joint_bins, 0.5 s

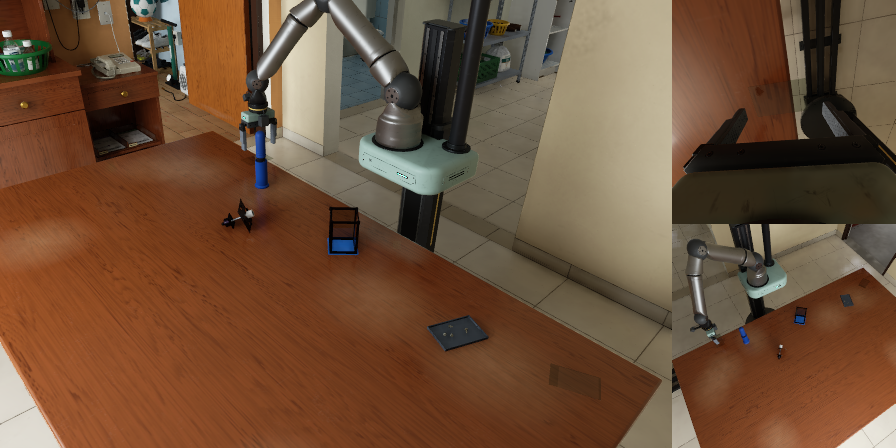R joints 85 47 27 106 -33 34 -125, 259 -454 60, 2 1 -100, -100 6 -2, 110. Torso joints 537. Base. Camera 1293 1029 848, -59 -61 -53, -73 68 4

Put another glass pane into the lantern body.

160 131 139 139 159 105 142 69 128 128 128 128
